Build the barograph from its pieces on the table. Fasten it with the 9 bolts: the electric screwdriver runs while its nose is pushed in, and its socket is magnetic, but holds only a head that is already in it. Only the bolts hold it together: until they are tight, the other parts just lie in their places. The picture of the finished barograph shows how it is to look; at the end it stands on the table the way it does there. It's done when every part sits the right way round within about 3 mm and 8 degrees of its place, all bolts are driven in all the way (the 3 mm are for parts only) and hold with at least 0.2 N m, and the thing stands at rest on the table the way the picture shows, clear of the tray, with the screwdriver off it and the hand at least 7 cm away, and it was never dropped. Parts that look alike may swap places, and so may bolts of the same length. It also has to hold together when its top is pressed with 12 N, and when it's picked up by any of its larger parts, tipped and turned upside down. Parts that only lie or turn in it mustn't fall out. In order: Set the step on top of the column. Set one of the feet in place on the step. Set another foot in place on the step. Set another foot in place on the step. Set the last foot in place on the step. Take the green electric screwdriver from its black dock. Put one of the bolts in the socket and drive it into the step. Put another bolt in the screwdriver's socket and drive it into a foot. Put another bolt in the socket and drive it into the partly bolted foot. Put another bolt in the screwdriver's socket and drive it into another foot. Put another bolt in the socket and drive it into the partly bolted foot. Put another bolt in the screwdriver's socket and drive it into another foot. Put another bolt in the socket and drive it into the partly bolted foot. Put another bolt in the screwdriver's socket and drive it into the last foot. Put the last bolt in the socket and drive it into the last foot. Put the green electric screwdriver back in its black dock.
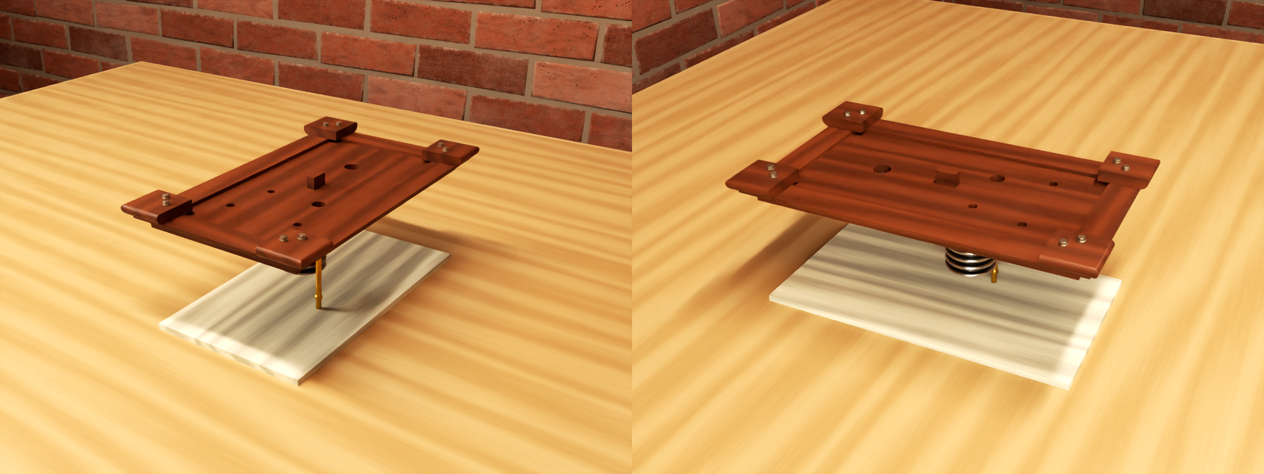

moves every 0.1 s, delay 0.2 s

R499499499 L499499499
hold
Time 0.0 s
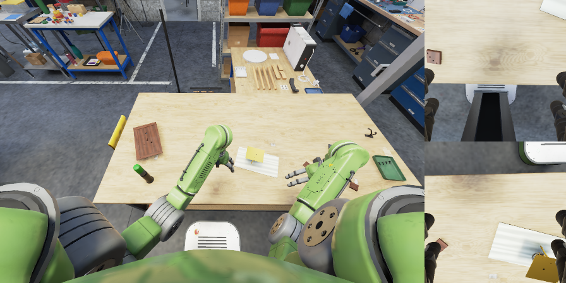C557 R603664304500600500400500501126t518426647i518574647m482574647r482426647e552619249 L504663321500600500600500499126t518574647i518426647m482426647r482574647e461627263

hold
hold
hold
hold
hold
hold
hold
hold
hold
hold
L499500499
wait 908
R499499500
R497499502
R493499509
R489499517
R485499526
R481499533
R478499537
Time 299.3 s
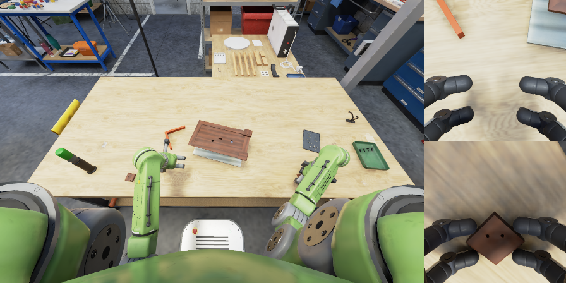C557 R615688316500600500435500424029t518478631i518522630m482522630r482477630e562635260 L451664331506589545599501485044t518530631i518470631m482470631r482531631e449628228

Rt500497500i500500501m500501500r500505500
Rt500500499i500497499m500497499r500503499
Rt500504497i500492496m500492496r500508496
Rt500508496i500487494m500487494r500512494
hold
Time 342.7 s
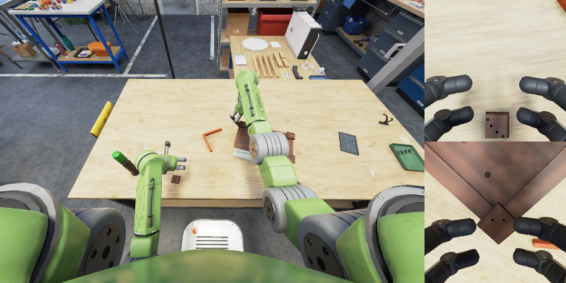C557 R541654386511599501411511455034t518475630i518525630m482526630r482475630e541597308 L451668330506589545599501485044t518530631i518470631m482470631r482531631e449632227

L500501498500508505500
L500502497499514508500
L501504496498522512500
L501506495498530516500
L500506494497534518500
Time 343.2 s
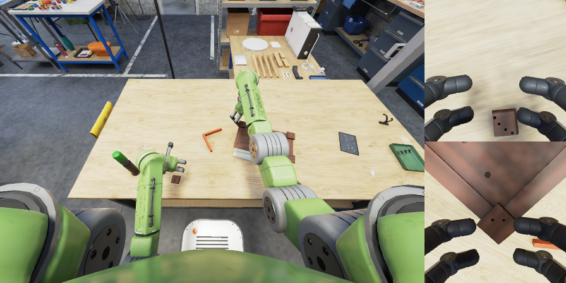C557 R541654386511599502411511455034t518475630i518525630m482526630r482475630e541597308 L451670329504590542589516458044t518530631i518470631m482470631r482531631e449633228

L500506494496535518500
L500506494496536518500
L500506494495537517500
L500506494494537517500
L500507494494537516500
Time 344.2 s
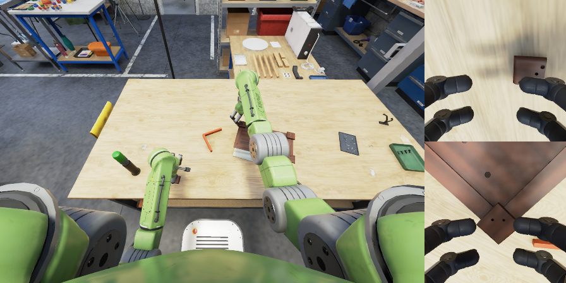C557 R541654385511599502411511455034t518475630i518525630m482526630r482475630e541597308 L450676323493596528464523410044t518530631i518470631m482470631r482531631e447635232

L499501496492538514500
L498502496491538514500
L498503495490537513500
L499503495489537512500
L499503495489537512500
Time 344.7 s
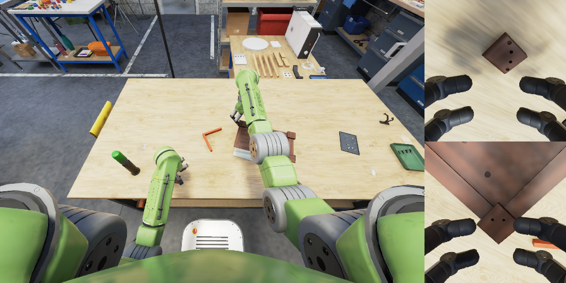C557 R541652386511599502411511455034t518475630i518525630m482526630r482475630e541597308 L449677321485597520410495457044t518530631i518470631m482470631r482531631e447636234

L499503495488538511500
L499502495488538511500
L499501496487537511500
L498501496487537511500
L498500496487537510500
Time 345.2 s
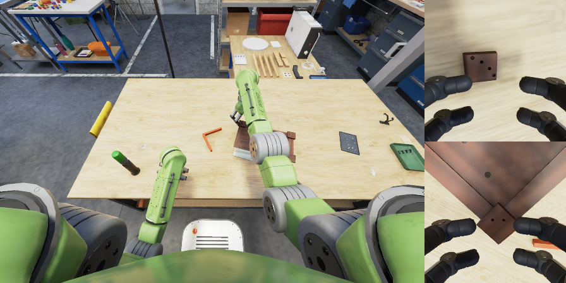C557 R541653385511599502411511455034t518475630i518525630m482526630r482475630e541597308 L448678318474596513412471537044t518530631i518470631m482470631r482531631e447637237

L498500497486537510500
L498500497485537510500
L498500497484536510500
L499500497484536510500
L499500497484535509500
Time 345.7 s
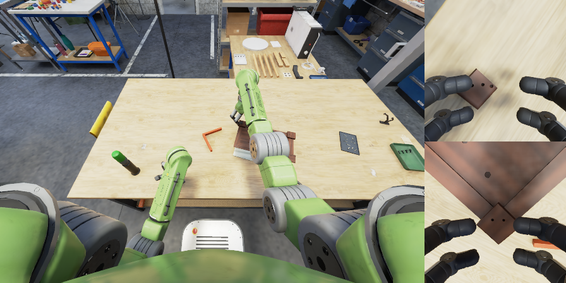C557 R541653385511599502411511455034t518475630i518525630m482526630r482475630e541597308 L446679317463593508465478591044t518530631i518470631m482470631r482531631e447638239

L499500497485531507500
L498500497487525506500
L499502498490517505500
L499505499494510503500
L500507499498505501500
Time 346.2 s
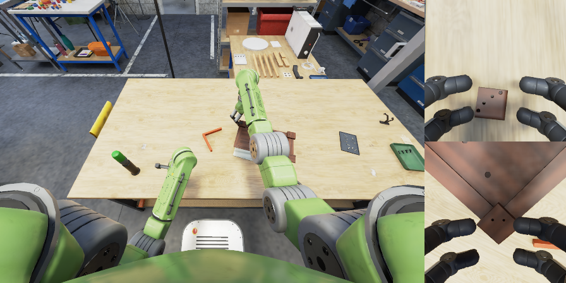C557 R541652385511599502411511455034t518475630i518525630m482526630r482475630e541597308 L446679316456590506511499599044t518530631i518470631m482470631r482531631e447638240

L500507499
L500505499
L500502499500500500500
hold
hold
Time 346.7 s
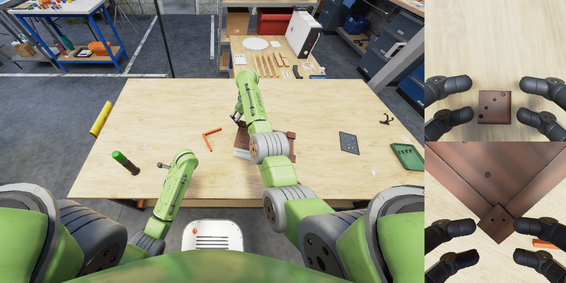C557 R541653385511599502411511455034t518475630i518525630m482526630r482475630e541597307 L446682316455589506516501599044t518530631i518470631m482470631r482531631e447639240

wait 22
L500500499
L500502499
L500505499
L500510499
L500513499
L501510499
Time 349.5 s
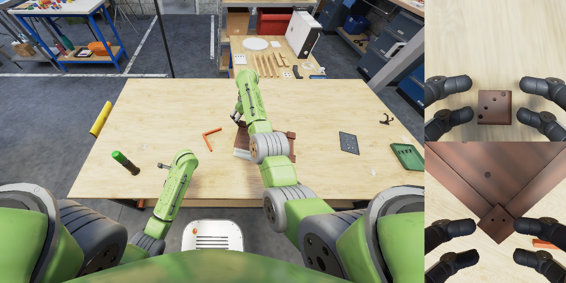C557 R541653385511599502411511455034t518475630i518525630m482526630r482475630e541597308 L446685316455589506515501599044t518530631i518470631m482470631r482531631e447639239

L501506500
L500503499
hold
hold
Li500503500m500502500r500498500
